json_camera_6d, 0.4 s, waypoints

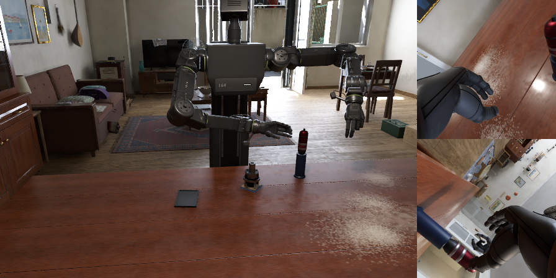R 323 -11 1332, 57 32 -76, 82 -13 56, 62, tips 12 2 104, 17 77 106, 4 76 106, -10 77 102, -23 78 91. L 547 -22 1217, 1 94 33, 28 -32 91, 20, tips 13 -23 104, 20 -56 106, 5 -55 105, -8 -34 55, -18 -33 50. Base. Camera 582, -1 -94 -33
{"right": {"position": [0.323, -0.011, 1.332], "rotation": [-0.078, 0.939, 0.335, 0.818, -0.132, 0.561], "gripper": 0.062, "thumb": [0.012, 0.002, 0.104], "index": [0.017, 0.077, 0.106], "middle": [0.004, 0.076, 0.106], "ring": [-0.010, 0.077, 0.102], "little": [-0.023, 0.078, 0.091]}, "left": {"position": [0.547, -0.022, 1.217], "rotation": [-0.961, -0.079, 0.264, 0.276, -0.319, 0.907], "gripper": 0.020, "thumb": [0.013, -0.023, 0.104], "index": [0.020, -0.056, 0.106], "middle": [0.005, -0.055, 0.105], "ring": [-0.008, -0.034, 0.055], "little": [-0.018, -0.033, 0.050]}, "base": [0.000, 0.000, 0.000]}

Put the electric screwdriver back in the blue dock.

{"right": {"position": [0.320, -0.012, 1.337], "rotation": [-0.076, 0.940, 0.334, 0.818, -0.133, 0.560], "gripper": 0.063, "thumb": [0.012, 0.002, 0.104], "index": [0.017, 0.076, 0.105], "middle": [0.004, 0.076, 0.105], "ring": [-0.010, 0.077, 0.102], "little": [-0.023, 0.078, 0.091]}, "left": {"position": [0.548, -0.021, 1.217], "rotation": [-0.962, -0.077, 0.262, 0.273, -0.318, 0.908], "gripper": 0.020, "thumb": [0.013, -0.023, 0.104], "index": [0.020, -0.056, 0.106], "middle": [0.005, -0.056, 0.105], "ring": [-0.008, -0.034, 0.055], "little": [-0.018, -0.033, 0.050]}, "base": [0.000, 0.000, 0.000]}
